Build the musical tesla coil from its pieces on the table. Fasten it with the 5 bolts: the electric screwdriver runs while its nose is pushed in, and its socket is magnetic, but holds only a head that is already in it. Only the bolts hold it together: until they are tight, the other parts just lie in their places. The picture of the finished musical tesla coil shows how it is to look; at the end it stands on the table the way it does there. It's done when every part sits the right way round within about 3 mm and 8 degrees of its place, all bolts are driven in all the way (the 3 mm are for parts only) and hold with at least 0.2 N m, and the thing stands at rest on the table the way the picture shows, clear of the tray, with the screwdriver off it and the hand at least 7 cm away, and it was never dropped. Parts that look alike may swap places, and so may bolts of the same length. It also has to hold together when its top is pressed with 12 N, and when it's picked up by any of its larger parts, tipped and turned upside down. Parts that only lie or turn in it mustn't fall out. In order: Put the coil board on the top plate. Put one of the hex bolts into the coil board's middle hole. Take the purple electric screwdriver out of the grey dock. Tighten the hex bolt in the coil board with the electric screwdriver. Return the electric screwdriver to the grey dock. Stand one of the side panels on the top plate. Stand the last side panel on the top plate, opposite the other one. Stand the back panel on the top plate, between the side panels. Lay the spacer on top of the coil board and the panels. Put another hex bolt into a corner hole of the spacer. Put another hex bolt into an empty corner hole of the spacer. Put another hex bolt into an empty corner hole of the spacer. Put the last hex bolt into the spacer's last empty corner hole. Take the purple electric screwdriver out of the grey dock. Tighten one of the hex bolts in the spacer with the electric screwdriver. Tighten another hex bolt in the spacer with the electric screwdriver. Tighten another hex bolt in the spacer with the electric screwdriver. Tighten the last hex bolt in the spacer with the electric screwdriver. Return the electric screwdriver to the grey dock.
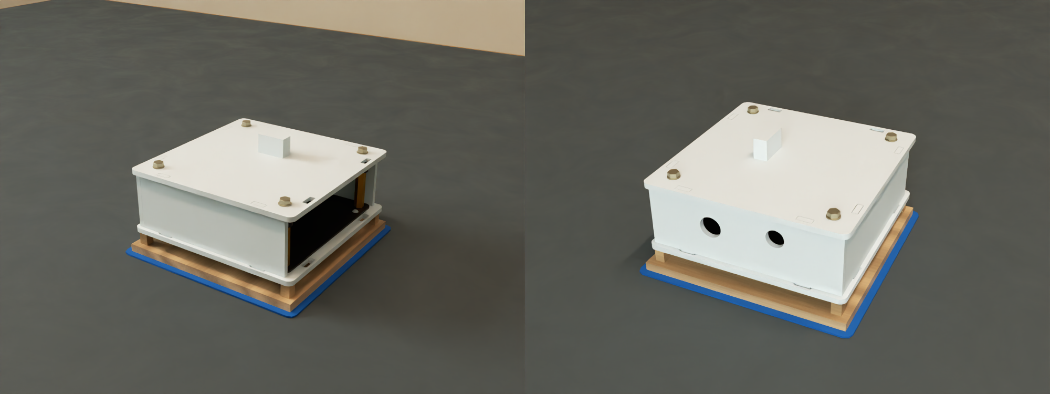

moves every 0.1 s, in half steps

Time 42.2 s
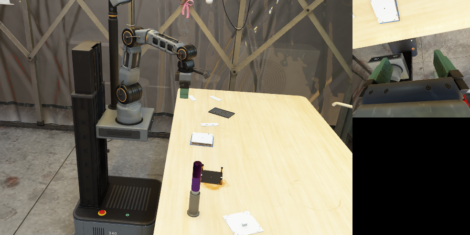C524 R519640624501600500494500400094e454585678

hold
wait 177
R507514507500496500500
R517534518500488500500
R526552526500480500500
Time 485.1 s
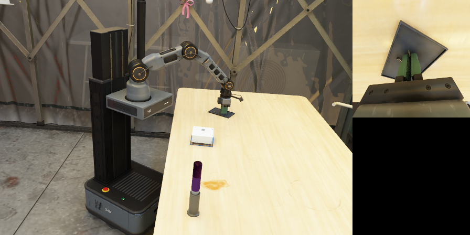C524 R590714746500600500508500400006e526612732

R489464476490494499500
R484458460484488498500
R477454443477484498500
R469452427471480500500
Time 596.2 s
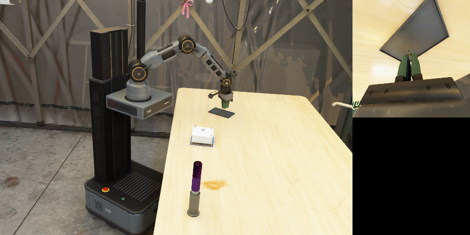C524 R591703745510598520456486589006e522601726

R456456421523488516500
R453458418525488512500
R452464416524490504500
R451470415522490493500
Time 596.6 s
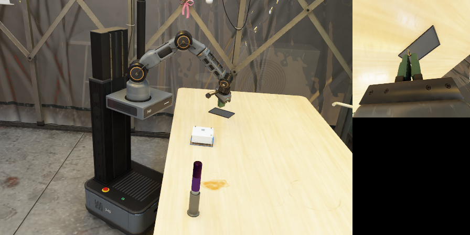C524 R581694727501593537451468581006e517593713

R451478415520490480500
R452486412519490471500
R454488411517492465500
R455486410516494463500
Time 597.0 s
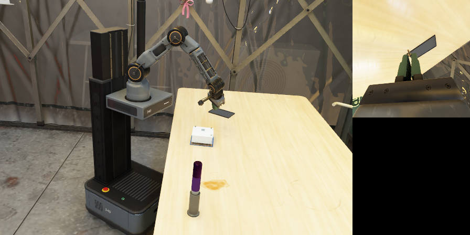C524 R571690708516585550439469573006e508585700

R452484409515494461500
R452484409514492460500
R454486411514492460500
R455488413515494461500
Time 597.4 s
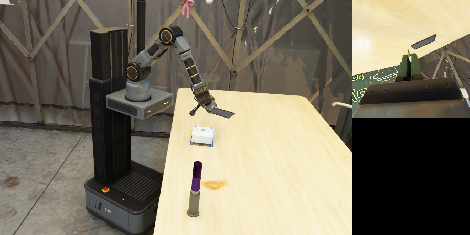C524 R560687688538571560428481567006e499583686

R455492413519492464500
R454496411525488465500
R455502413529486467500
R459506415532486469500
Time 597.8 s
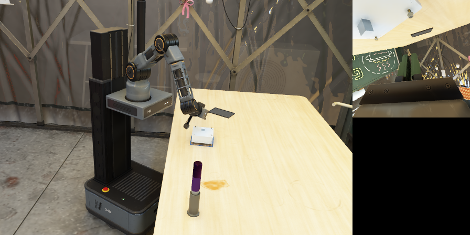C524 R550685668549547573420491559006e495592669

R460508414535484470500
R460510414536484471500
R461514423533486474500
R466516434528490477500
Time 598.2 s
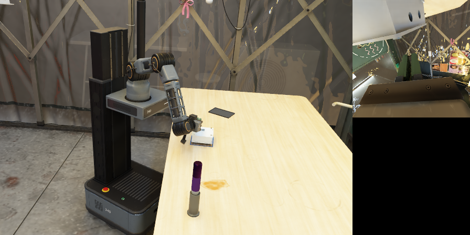C524 R541687650547515587413496548006e491613652

R474518450522492483500
R485520467516494487500
R495518484507498493500
R499514496503500498500
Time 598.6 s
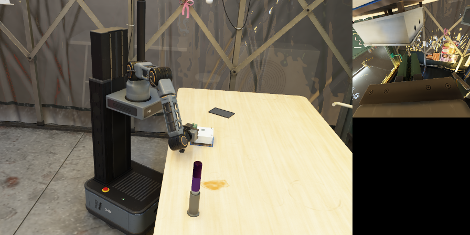C524 R537691642545500589411500545006e490627647

R500508500
hold
hold
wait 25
R500502500
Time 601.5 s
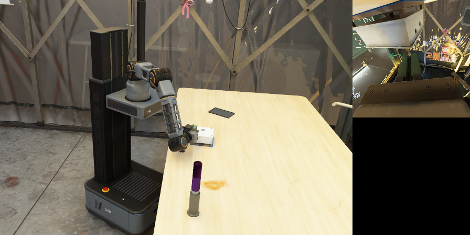C524 R537692642545500589411500545006e490628647

R501506502
R499508503
R499508503
R499508503500498500500
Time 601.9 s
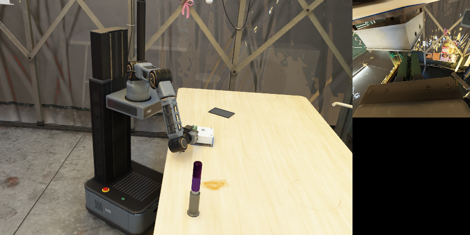C524 R537694642545500589411500545006e490629647

R500506500
R500506500
R500506500
hold
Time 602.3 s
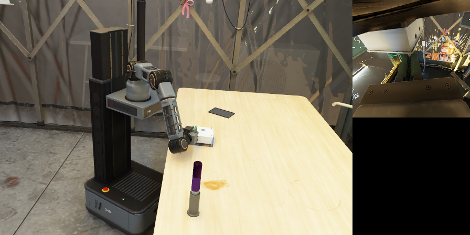C524 R537694642544499590410500544006e490631647

R500500500500500500500
hold
hold
hold
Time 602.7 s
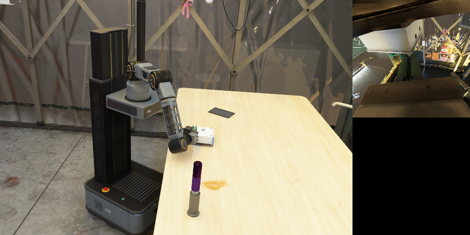C524 R537694642544499590410501544006e490631647

hold
hold
hold
hold
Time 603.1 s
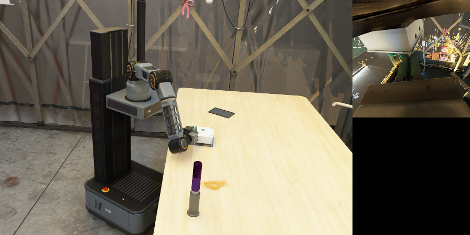C524 R537694642544499590410500544006e490631647

hold
hold
hold
hold
hold
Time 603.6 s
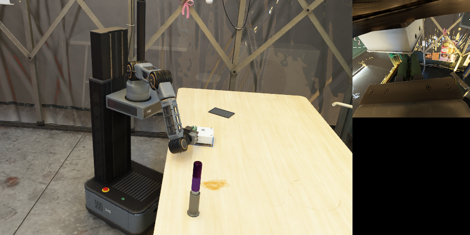C524 R537694642544499590410500544006e490631647

hold
hold
hold
hold
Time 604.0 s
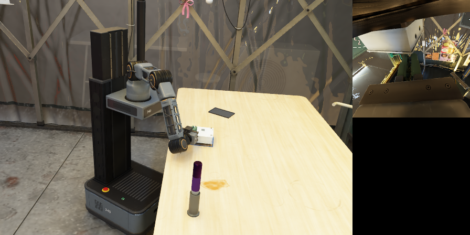C524 R537694642544499590410500544006e490631647

hold
hold
hold
hold
hold
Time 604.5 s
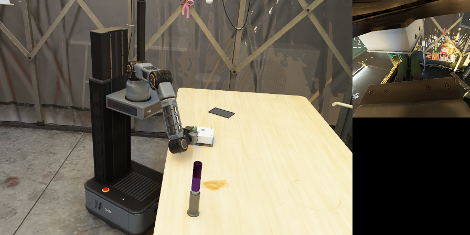C524 R537694642544499590410500544006e490631647

hold
hold
hold
hold
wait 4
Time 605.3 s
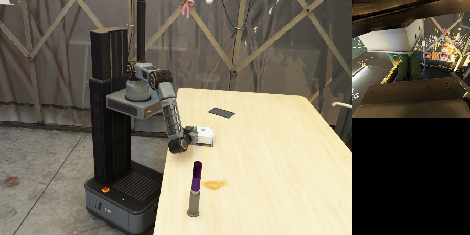C524 R537694642544499590410500544006e490631647

R500500500498500501500
R501502502
hold
hold
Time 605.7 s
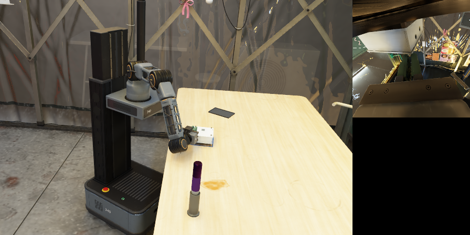C524 R537695642544500590410500544006e490630647

hold
hold
R501502502
hold
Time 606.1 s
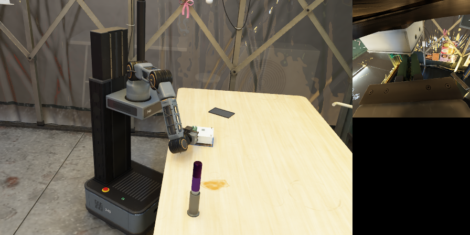C524 R537695642544500590410500544006e490630647

hold
hold
hold
hold
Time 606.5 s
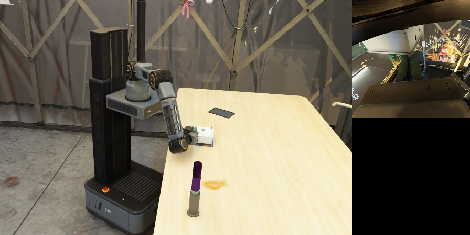C524 R537695642544500590410500544006e490631647

hold
hold
hold
hold
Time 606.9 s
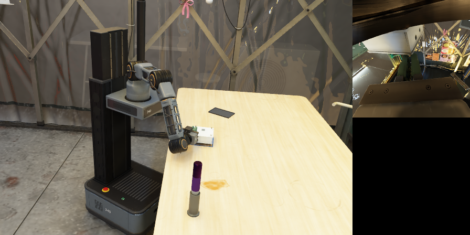C524 R537695642544500590410500544006e490631647

R500502500
R500504500
R501506502
hold
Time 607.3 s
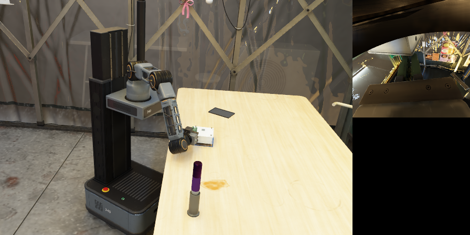C524 R537696642544500590410500544006e490631647

R501504502
R501504502
R500506500
hold
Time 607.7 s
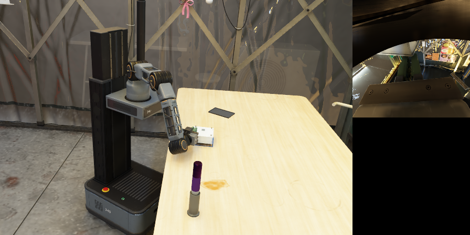C524 R537696642544499590410501544006e490632646

R500500500500500500500
hold
hold
hold
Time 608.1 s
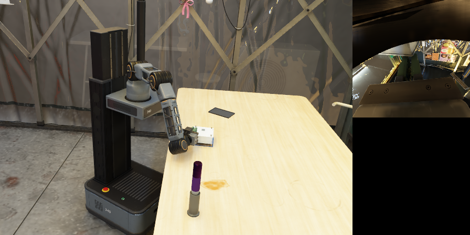C524 R537696642544499590410501544006e490632646

hold
hold
hold
hold
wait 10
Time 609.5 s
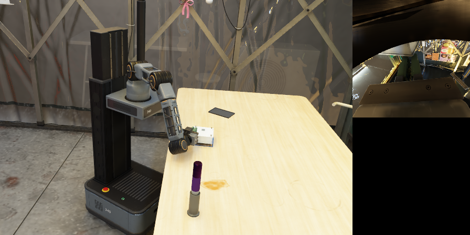C524 R537696642544499590410501544006e490632646

hold
hold
hold
hold
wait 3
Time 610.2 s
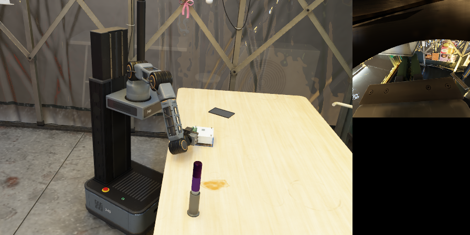C524 R537696642544499590410501544006e490632646

hold
hold
hold
hold
